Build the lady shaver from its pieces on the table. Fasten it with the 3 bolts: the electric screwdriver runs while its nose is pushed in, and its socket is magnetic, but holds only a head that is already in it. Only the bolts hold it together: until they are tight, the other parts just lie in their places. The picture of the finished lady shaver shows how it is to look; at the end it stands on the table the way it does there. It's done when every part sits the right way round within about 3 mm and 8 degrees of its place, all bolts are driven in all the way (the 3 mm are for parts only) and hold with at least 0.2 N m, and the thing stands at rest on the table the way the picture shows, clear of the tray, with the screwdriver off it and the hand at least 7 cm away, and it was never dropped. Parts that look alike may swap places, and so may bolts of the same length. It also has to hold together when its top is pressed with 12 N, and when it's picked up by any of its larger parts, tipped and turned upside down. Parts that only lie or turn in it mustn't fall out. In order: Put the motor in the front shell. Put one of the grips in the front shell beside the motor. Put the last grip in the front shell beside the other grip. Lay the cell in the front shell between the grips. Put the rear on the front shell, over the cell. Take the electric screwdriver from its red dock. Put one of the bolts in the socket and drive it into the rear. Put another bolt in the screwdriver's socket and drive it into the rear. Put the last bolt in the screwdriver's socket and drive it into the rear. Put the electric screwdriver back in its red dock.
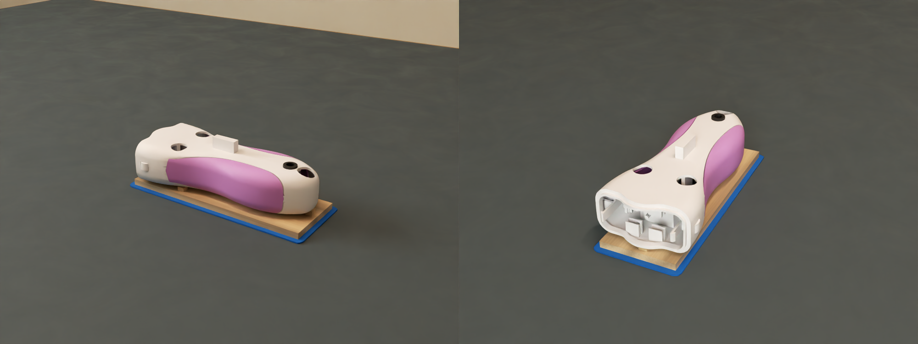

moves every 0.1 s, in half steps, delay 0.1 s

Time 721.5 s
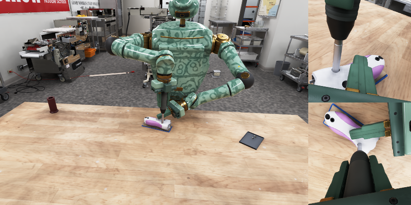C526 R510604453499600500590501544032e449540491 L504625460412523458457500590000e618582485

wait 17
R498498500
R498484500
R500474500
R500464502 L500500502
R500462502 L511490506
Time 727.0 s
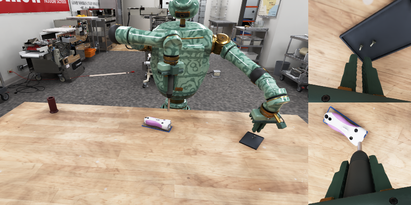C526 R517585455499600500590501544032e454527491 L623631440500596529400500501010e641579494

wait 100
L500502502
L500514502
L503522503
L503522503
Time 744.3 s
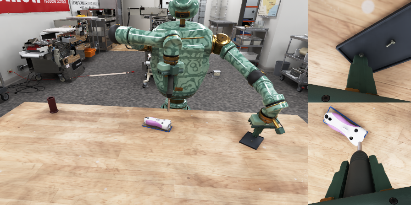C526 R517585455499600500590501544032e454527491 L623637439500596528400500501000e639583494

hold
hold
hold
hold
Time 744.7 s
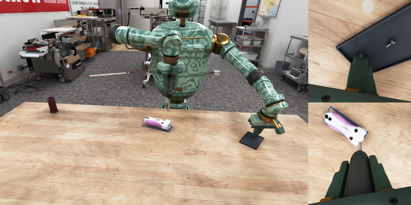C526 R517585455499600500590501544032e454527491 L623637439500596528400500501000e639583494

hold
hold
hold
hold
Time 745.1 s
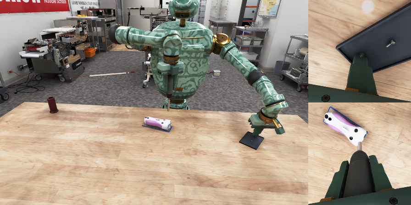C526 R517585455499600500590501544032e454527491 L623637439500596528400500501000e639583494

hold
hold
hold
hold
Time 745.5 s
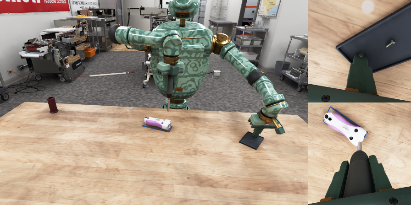C526 R517585455499600500590501544032e454527491 L623637439500596528400500501000e639583494

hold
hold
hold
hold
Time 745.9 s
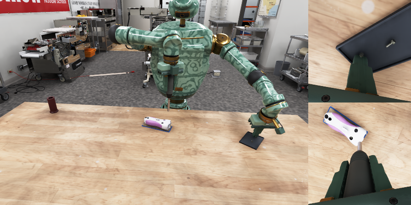C526 R517585455499600500590501544032e454527491 L623637439500596528400500501000e639583494

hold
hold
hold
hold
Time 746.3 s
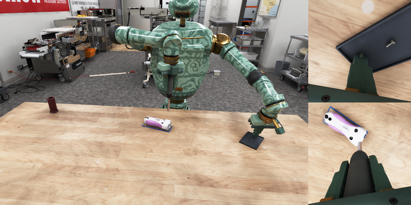C526 R517585455499600500590501544032e454527491 L623637439500596528400500501000e639583494

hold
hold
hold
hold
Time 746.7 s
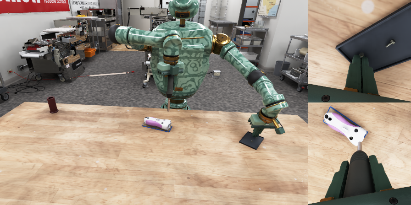C526 R517585455499600500590501544032e454527491 L623637439500596528400500501001e639583494

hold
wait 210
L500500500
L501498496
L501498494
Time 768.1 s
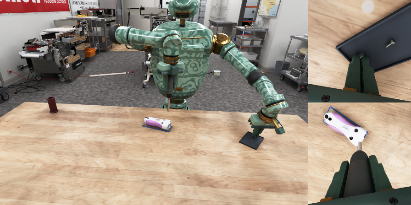C526 R517585455499600500590501544032e454527491 L623637439500596528400500501002e639583494

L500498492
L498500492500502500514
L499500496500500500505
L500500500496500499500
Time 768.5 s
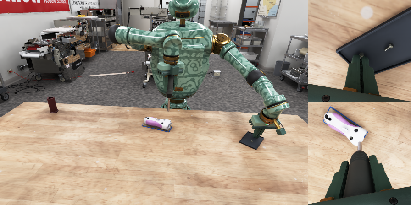C526 R517585455499600500590501544032e454527491 L623637438500596529400500501006e637582493

L500500500485500499500
L500500500476500501500
L500500500472500502500
L500500500471500500500
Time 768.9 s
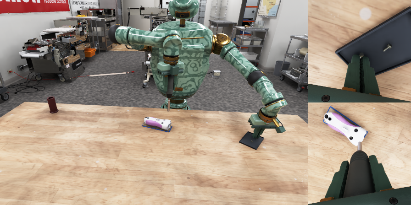C526 R517585455499600500590501544032e454527491 L623637437500598520400500501003e641584496

L500500500473500500500
L500500498480500500500e519518531
hold
L500500498
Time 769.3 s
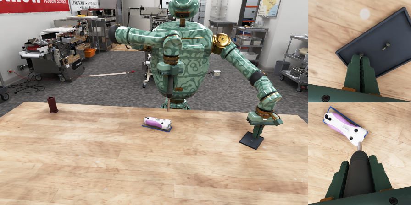C526 R517585455499600500590501544032e454527491 L623637437500600501400500501003e647588504

L502502498500500500500
L502502498500500500495
L500500500
hold
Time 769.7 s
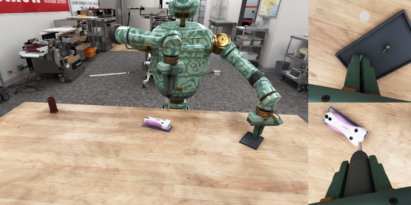C526 R517585455499600500590501544032e454527491 L623638436500600500400500501003e647588504

hold
hold
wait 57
L500496502
L500480502498500498500
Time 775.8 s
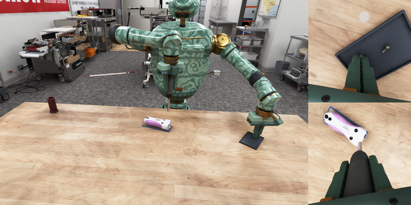C526 R517585455499600500590501544032e454527491 L623638436500600500400500501002e647588504

L497462503495498495500
L478456511488496482500
L454460516482496471500
L435472520475496467500
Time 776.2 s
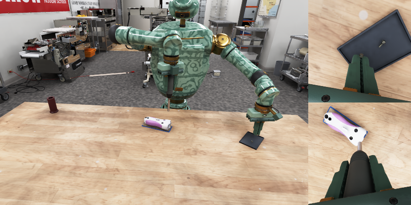C526 R517585455499600500590501544032e454527491 L621632437506600495400506499002e648586504

L421482521467498468500
L414488520462500473500
L410488519459502478500e456534493
L408488520455506483500
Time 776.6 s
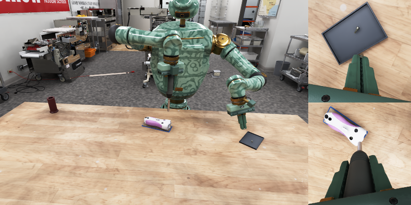C526 R517585455499600500590501544032e454527491 L606627441529592473404528494002e644588502

L406488520452510488500
L407486522452512494500
L407486524453516498500
L409484523451520502500
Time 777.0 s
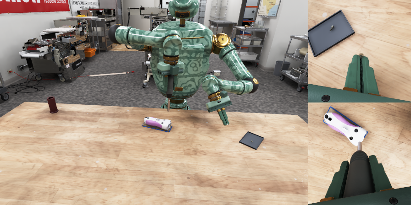C526 R517585455499600500590501544032e454527491 L586625445534574442406533488002e634597502

L407486524452524506500
L405486524453528512500
L403484525456532515500e479490478
L401484525459536519500
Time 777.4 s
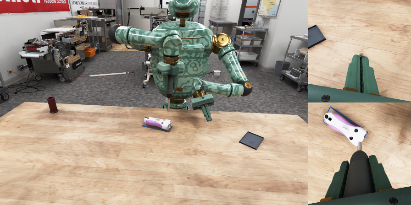C526 R517585455499600500590501544032e454527491 L566622450519550416404526493002e627600502

L399484526463540520500
L400482527468544521500
R500494502 L398482530470548523500e474466463
R500482502 L400484527476550523500
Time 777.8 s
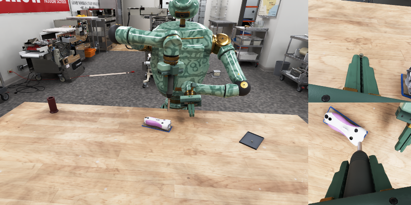C526 R517585455499600500590501544032e454527491 L544618456488525404402513516002e622597496

R500470502 L400486521482552522500
R500464502 L410486501487548517500e470444455
R501468504 L428486478492538512500
R500486502 L452490467497522507500
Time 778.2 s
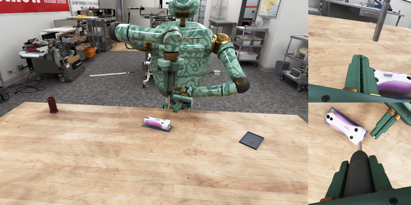C526 R517580456499600500590501544032e454524492 L523615460452506412412502548002e615588488

R500502502 L473494471
R500506502 L490496480502502500500
hold
hold
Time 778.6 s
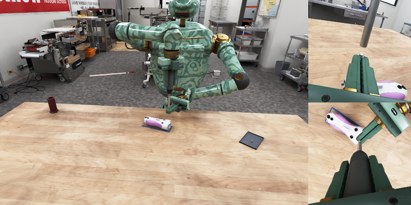C526 R517579456499600500590501544032e455524492 L516614455443504418418500557002e612582484

hold
hold
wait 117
L500496502
L503486503
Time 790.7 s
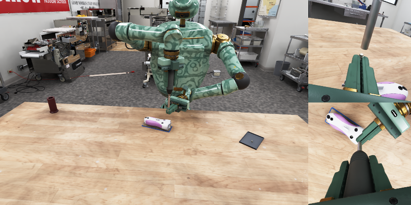C526 R517579456499600500590501544032e454524492 L516614454443504418418500557002e612582484

L503482505
L501486504
L500492502
L500494502
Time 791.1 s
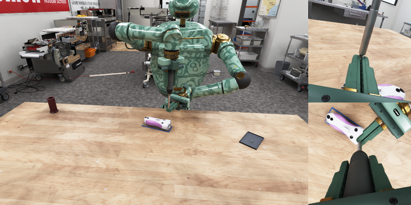C526 R517579456499600500590501544032e454524492 L517611455443504418418500557002e613581483

L500492502
L500488502
L500486502498500500500
R500500502 L500484502
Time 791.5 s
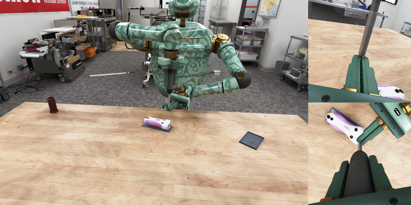C526 R517579456499600500590501544032e455523492 L517610455443505418418500557002e613581483

L498484500
hold
L498494500
L500500500
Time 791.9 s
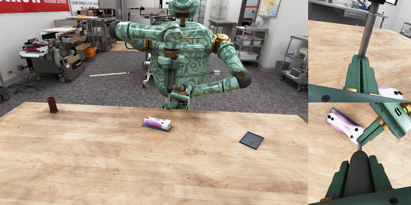C526 R517578456499600500590501544032e455523492 L517609455443505418418500557002e613580483

L500504502
L500504502
hold
hold
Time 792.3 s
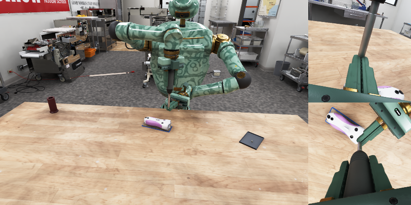C526 R517579456499600500590501544032e455523492 L517610455443504418418500557001e613581483

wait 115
L500500502500500500514
L500502502500500500510
hold
hold
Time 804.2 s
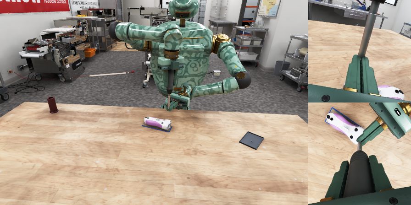C526 R517579456499600500590501544032e455524492 L517610455443504418418500557002e613581483

L503500505e498496498
L512502520
R499498504 L519514531505500497495
R490504512 L518540525520500488500
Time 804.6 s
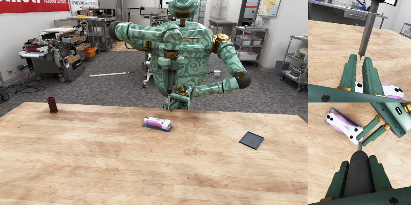C526 R517579456499600500590501544032e455524492 L518611457443504418418500557012e613581484

R482516520 L508558510529500482500
R478534521 L497554497519500486500
R479552519 L494540493510500492500
R490560512 L497520495
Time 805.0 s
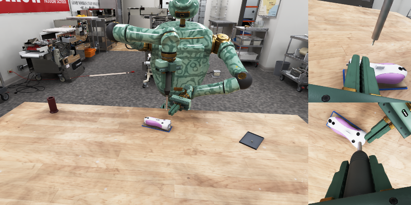C526 R514584459499600500590501544032e450526493 L520621459445521420418500557003e615582484

R497558505
R500544502
R500528502 L500498502
R500512502
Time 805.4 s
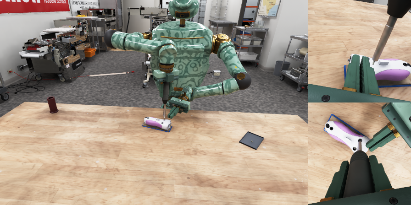C526 R512596460499600500590501544032e448533492 L519624458445524420418500557003e614582484

hold
hold
R500496502
hold
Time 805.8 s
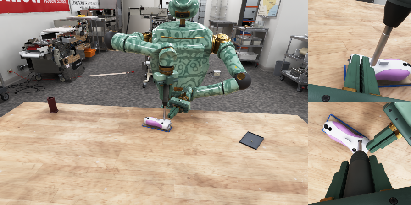C526 R512598460499600500590501544032e448534492 L519623459445524420418500557003e614582484

hold
hold
hold
hold
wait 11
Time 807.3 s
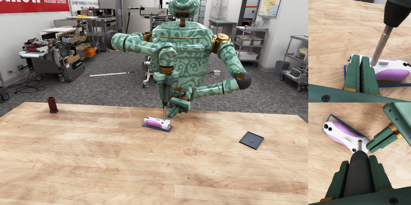C526 R512598460499600500590501544032e448534492 L519623459445524420418500557003e614582484

hold
hold
hold
hold
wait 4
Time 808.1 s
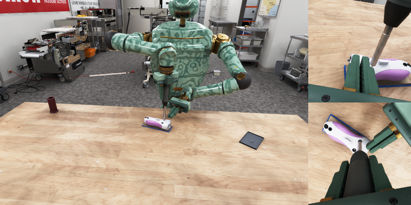C526 R512598460499600500590501544032e448534492 L519623459445524420418500557003e614582484

hold
hold
hold
hold
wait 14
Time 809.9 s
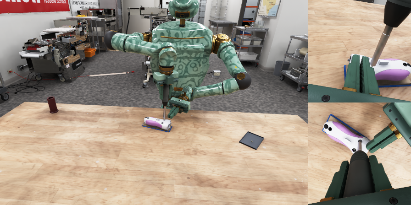C526 R512598460499600500590501544032e448534492 L519623459445524420418500557003e614582484

hold
hold
hold
hold
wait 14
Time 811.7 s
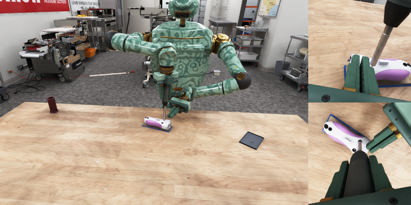C526 R512598460499600500590501544032e448534492 L519623459445524420418500557003e614582484

hold
hold
hold
hold
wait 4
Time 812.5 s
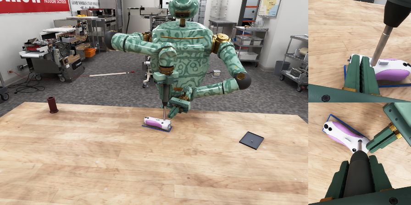C526 R512598460499600500590501544032e448534492 L519623459445524420418500557003e614582484

hold
hold
hold
hold
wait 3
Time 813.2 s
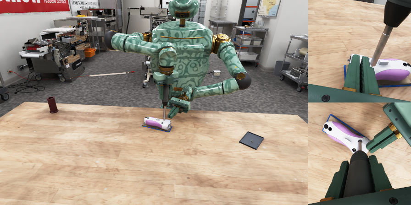C526 R512598460499600500590501544032e448534492 L519623459445524420418500557003e614582484

hold
hold
hold
hold
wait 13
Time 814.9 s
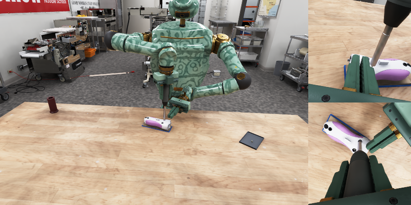C526 R512598460499600500590501544032e448534492 L519623459445524420418500557003e614582484

hold
hold
hold
hold
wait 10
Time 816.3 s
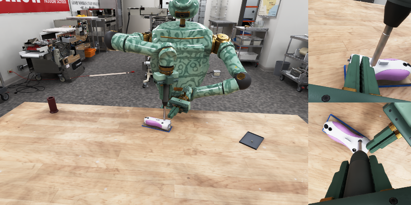C526 R512598460499600500590501544032e448534492 L519623459445524420418500557003e614582484

hold
hold
hold
hold
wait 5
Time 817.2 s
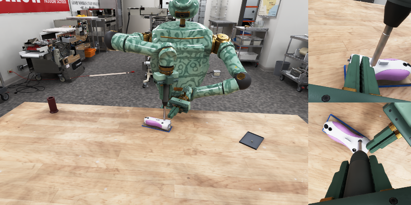C526 R512598460499600500590501544032e448534492 L519623459445524420418500557003e614582484

hold
hold
hold
hold
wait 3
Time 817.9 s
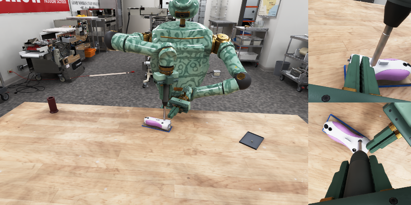C526 R512598460499600500590501544032e448534492 L519623459445524420418500557003e614582484

hold
hold
hold
hold
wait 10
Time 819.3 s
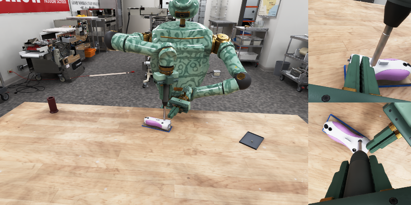C526 R512598460499600500590501544032e448534492 L519623459445524420418500557003e614582484

hold
hold
hold
hold
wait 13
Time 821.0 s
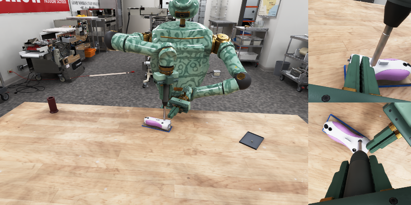C526 R512598460499600500590501544032e448534492 L519623459445524420418500557003e614582484

hold
hold
hold
hold
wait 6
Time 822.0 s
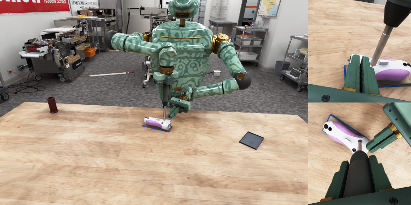C526 R512598460499600500590501544032e448534492 L519623459445524420418500557003e614582484

hold
hold
hold
hold
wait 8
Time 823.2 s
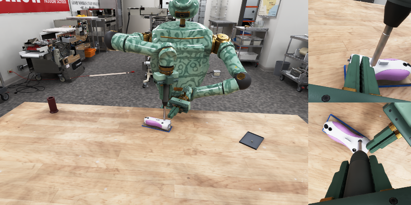C526 R512598460499600500590501544032e448534492 L519623459445524420418500557003e614582484

hold
hold
hold
hold
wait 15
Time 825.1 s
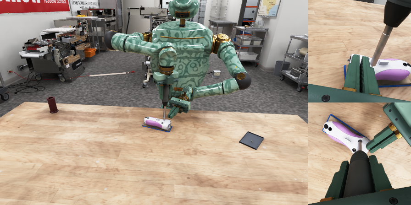C526 R512598460499600500590501544032e448534492 L519623459445524420418500557003e614582484

hold
hold
hold
hold
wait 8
